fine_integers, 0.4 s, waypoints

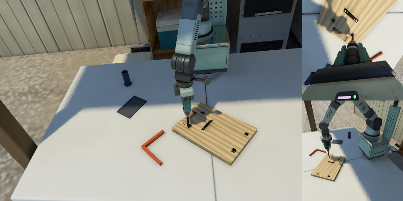R 455 -94 921, 0 -1 -100, 99 17 -1, 36. Camera 1205 -51 1654, -72 -19 -67, -10 98 -16
45524,-9429,92102,-20227,-24033,114,3554

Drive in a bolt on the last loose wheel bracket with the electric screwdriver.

45370,-9283,91987,-20099,-24140,2,0
